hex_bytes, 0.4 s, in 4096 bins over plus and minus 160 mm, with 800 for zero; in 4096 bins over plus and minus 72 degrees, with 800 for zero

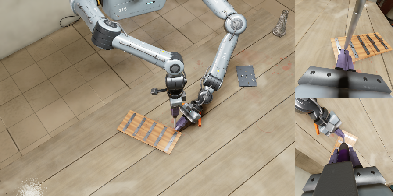R 34 1316 867, 0 100 0, 11 0 -99, 34. L 46 1498 877, -67 55 -50, -59 0 80, 2. Base. Camera 1563, -6 81 58, 100 7 0

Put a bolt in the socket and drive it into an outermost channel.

800800800800800800FFF80F8037F3800800800FFF800800800
